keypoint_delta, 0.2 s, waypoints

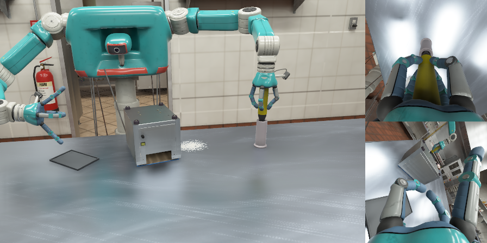R -416 309 971, 98 12 13, 16 -21 -97, 5, tips 0 -9 111, 92 0 112, 0 9 111, -96 0 109. L 286 309 1029, 0 100 0, 89 0 -46, 25, tips 0 19 122, 19 0 123, 0 -20 122, -19 0 123. Base. Camera 1229, -1 33 94, 100 2 0

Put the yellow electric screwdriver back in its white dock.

R500500500499501504500499496t500500500i504500496m500500501r500500500 L501510500486500507512500494t499473483i464503474m494536472r539502469 B500500500
